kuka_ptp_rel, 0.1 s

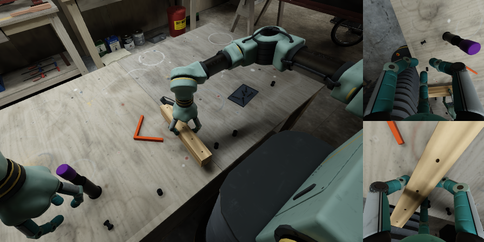R joints 86 13 -98 91 -124 97 -34, 488 -2 86, 0 0 -100, -10 -99 0, 50, tips 0 -40 147, 24 16 146, -25 16 146. L joints 107 75 -92 115 -125 127 12, 388 409 259, 0 0 -100, 96 28 0, 27, tips 0 22 146, 19 -10 146, -19 -10 146. Torso joints 336. Base. Camera 151 245 661, 51 -35 -78, -61 -79 -5

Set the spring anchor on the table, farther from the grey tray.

R: PTP_REL {A1 -0.69, A2 -0.46, A3 -0.43, A4 -0.25, A5 -0.39, A6 -0.55, A7 -0.10}
R: GRIP(34.4)
L: GRIP(27.7)
